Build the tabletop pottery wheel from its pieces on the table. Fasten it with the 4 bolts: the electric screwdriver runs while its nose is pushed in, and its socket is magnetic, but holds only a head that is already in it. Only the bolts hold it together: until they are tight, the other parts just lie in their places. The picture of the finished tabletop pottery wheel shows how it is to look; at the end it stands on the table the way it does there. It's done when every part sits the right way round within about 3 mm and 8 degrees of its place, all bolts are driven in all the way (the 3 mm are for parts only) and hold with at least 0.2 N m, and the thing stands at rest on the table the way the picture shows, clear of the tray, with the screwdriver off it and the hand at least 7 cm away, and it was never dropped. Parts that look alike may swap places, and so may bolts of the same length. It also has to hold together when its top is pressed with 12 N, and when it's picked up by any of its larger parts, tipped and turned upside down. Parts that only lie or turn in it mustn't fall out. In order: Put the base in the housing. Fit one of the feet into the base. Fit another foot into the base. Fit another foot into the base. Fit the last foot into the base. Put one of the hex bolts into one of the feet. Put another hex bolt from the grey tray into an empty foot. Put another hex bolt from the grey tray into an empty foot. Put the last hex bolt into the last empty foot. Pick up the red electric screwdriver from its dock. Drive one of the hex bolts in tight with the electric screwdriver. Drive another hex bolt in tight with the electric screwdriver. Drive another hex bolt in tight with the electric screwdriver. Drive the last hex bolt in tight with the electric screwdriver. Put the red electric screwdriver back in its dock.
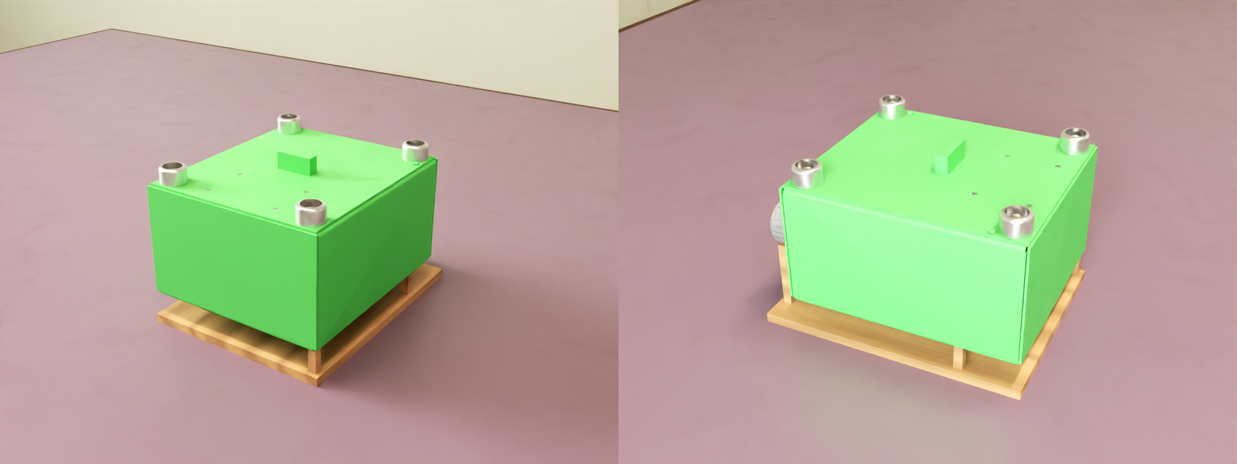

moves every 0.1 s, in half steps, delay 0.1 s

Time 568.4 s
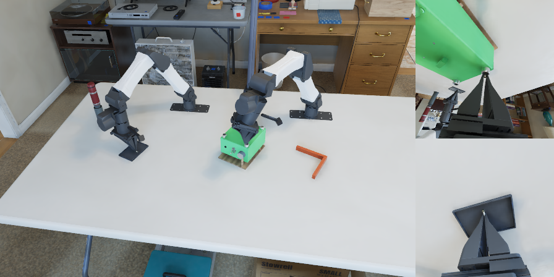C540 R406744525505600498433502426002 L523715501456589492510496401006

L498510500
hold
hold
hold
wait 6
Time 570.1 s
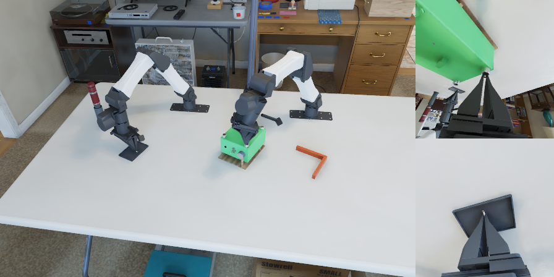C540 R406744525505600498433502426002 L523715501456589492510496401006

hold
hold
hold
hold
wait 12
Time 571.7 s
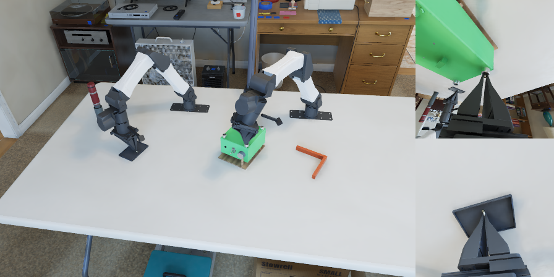C540 R406744525505600498433502426002 L523715501456589492510496401006

hold
hold
hold
hold
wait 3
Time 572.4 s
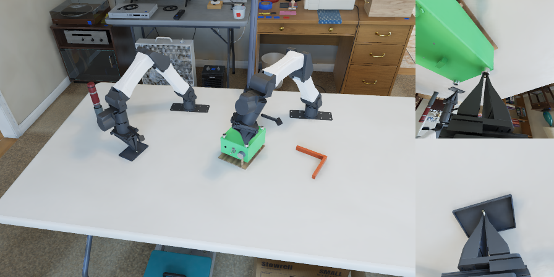C540 R406744525505600498433502426002 L523715501456589492510496401006

hold
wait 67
L500504500502496498500
L502494500500492500500
L504490500500490500500
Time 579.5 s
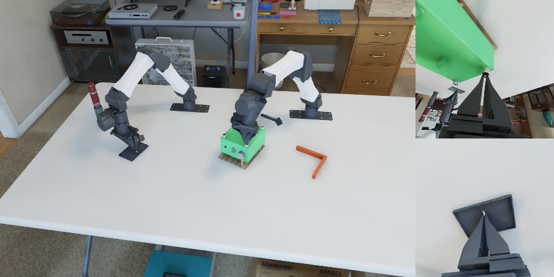C540 R406744525505600498433502426002 L523715501456589492511497401006

L502490500500492500500
L502490502
L500490502498496502500
hold
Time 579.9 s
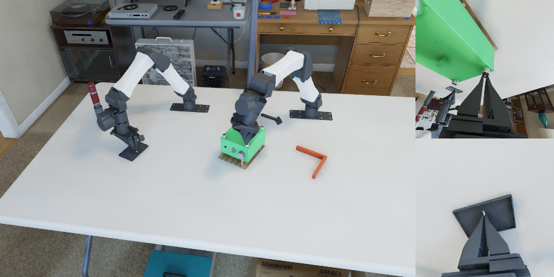C540 R406744525505600498433502426002 L523715501456590491515497401006

L502490500
L504490500498498500500
hold
hold
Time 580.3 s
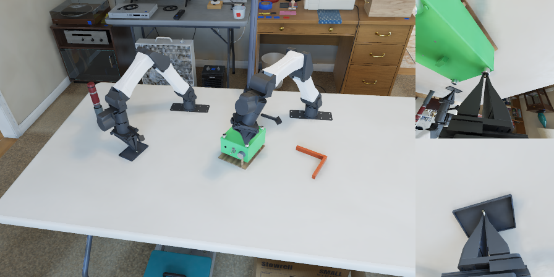C540 R406744525505600498433502426002 L523715501456589491516498401006

hold
hold
hold
hold
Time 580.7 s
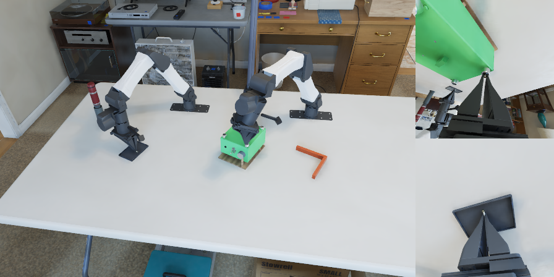C540 R406744525505600498433502426002 L523715501456589491516498401006

hold
hold
hold
hold
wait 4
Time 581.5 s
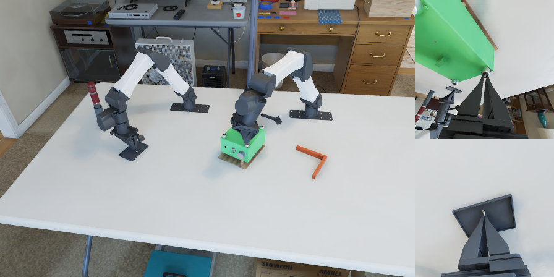C540 R406744525505600498433502426002 L523715501456589491516498401006

hold
hold
hold
hold
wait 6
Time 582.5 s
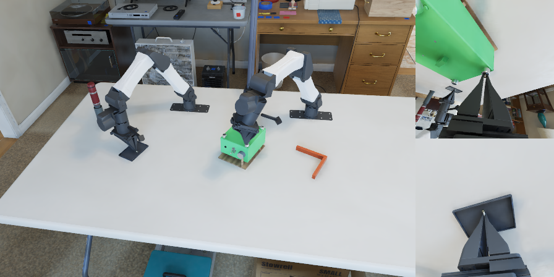C540 R406744525505600498433502426002 L523715501456589491516498401006

hold
hold
hold
hold
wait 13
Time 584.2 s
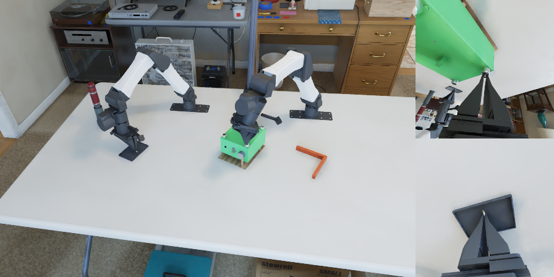C540 R406744525505600498433502426002 L523715501456589491516498401006

hold
hold
hold
hold
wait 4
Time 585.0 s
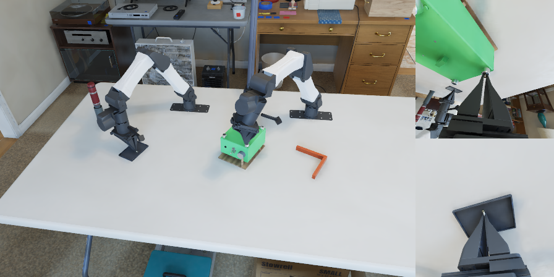C540 R406744525505600498433502426002 L523715501456589491516498401006

hold
hold
hold
hold
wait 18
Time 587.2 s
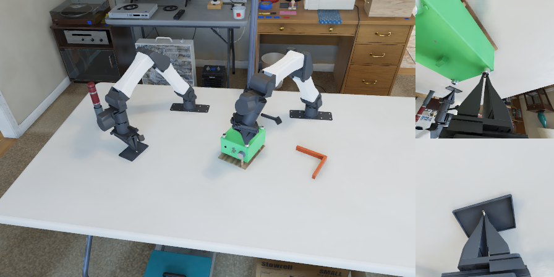C540 R406744525505600498433502426002 L523715501456589491516498401006

hold
hold
hold
hold
hold
hold
hold
hold
hold
L502490500
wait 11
R502518504 L502492500498500500515
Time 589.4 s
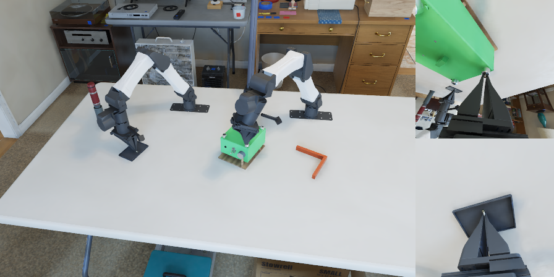C540 R406744525505600498433502426002 L523715501456589491516498401006

R502504500502500500500 L500494500500500500508
R500484498498498502500 L498496500
R502458496496498502500
R522434494494494498500
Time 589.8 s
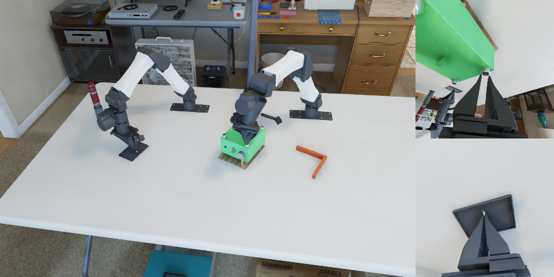C540 R406744525506600498433502426002 L523715501456589491515498401014

R556412494487488493500
R588406491479480490500 L498490500
R607412486473476486500 L496478502502500500500
R622428491475474482500 L497454514497502510506
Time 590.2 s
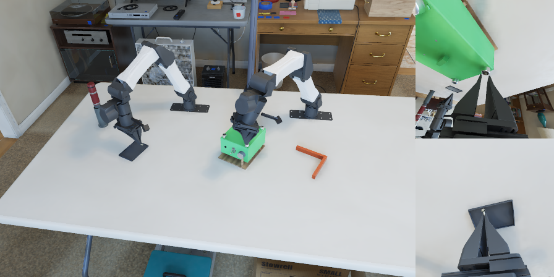C540 R416731524510599491439499421002 L523714501456589491515498401014

R634440498478472476500 L503422534486502527500
R639444502482470473500 L512400557475504542500
R638442500482470471500 L522386577468506555500
R636440498480472473500 L524384582466508561500
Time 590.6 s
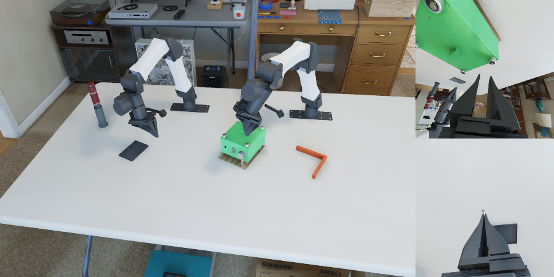C540 R437722522526595482452496413002 L524703506444581484515492401020

R634440498480472473500 L526398580468508559500
R634440498482472471500 L521420573472510552500
R632440498486472471500 L513444565477510544500
R632438496486472469500 L498470548484508533500
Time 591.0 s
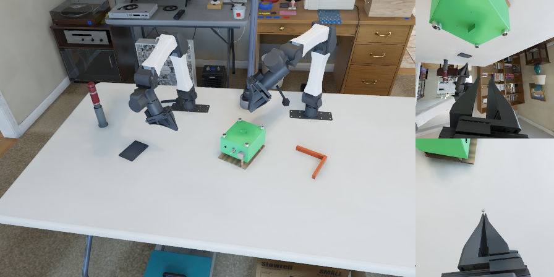C540 R462711521546586477468492406002 L528684519418551474516476404020

R628434494486472469500 L480492530490506523500
R626432491484470469500 L467502513493504515500
R623434487486470469500 L464498503495502510500
R625438485488470469500 L470492498
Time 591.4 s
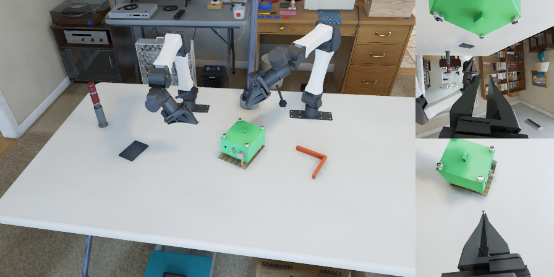C540 R480703520562576480481490402002 L525684522413542473516473405020

R625444485492470469500 L482502497
R624448489494470468500
R628448492493468466500 L494508496502500500500
R622454497496470470500
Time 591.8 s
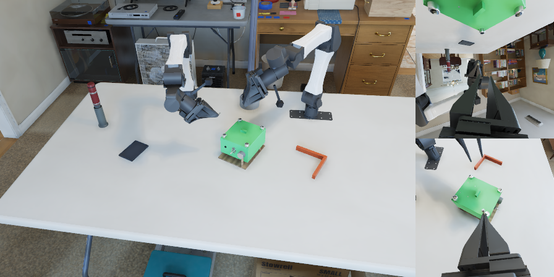C540 R501693519577563489497487401002 L523683522412540473517472406020

R610468498496476476500 L494506498
R588484499497484484500 L496504500
R564498503497490492500 L496506498502500500500
R542506503 L496506500
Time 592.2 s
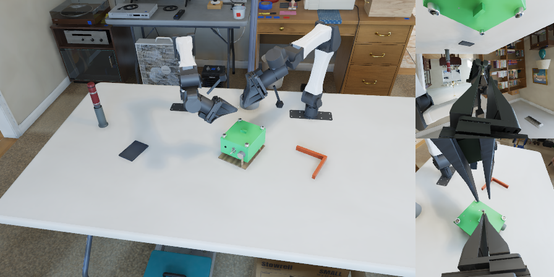C540 R518688519585553498508484402002 L523683522412540473516472405020

hold
R510510503502500500500
hold
hold
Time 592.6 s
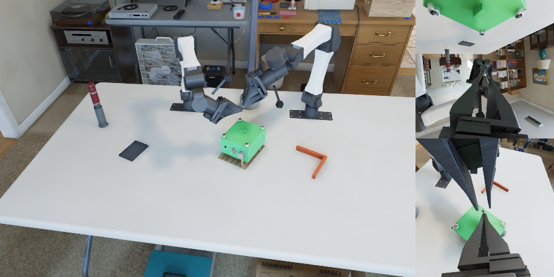C540 R522689519585552499509483402002 L523683522412540473516472405020

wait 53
L496506500500502498500
L494508498500504498500
L494508498500506498500
L494506500500506498500
